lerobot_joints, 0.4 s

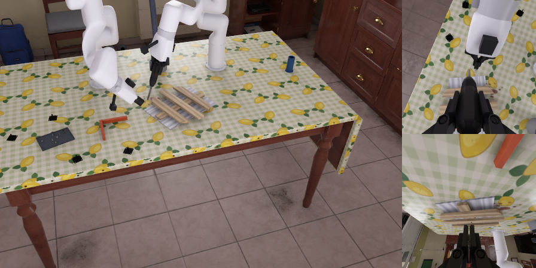R joints 3 4 -2 135 47 59 47, 451 -197 885, -11 63 -77, -98 -20 -2, 2. L joints 35 8 11 104 10 51 -28, 455 -104 1047, 10 -33 -94, -93 -37 3, 31. Camera 1942 -414 1961, -72 25 -65, 31 95 3
{"right_j1.pos": 2.7, "right_j2.pos": 4.2, "right_j3.pos": -1.7, "right_j4.pos": 135.1, "right_j5.pos": 47.3, "right_j6.pos": 58.8, "right_j7.pos": 47.0, "right_grip.pos": 2, "left_j1.pos": 34.7, "left_j2.pos": 7.9, "left_j3.pos": 10.7, "left_j4.pos": 103.7, "left_j5.pos": 10.4, "left_j6.pos": 51.0, "left_j7.pos": -28.0, "left_grip.pos": 35}

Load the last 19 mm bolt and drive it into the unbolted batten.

{"right_j1.pos": 4.4, "right_j2.pos": -1.0, "right_j3.pos": -0.1, "right_j4.pos": 142.9, "right_j5.pos": 60.7, "right_j6.pos": 45.9, "right_j7.pos": 47.3, "right_grip.pos": 0, "left_j1.pos": 34.7, "left_j2.pos": 7.8, "left_j3.pos": 10.7, "left_j4.pos": 103.7, "left_j5.pos": 10.4, "left_j6.pos": 51.1, "left_j7.pos": -28.1, "left_grip.pos": 0}
